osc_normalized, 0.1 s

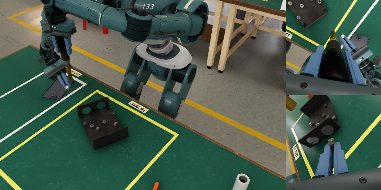R 419 -159 96, 25 84 -47, 78 -47 -41, 5. L 435 -98 312, 0 0 -100, 33 -94 0, 36. Base. Camera 961 697 867, -59 -47 -65, -61 79 -1

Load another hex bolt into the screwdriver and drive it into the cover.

[0.013, 0.043, 0.020, 0.098, -0.148, 0.074, 1.00, -0.008, -0.030, 0.005, 0.000, 0.000, 0.000, 1.00, 0.000, 0.000, 0.000]
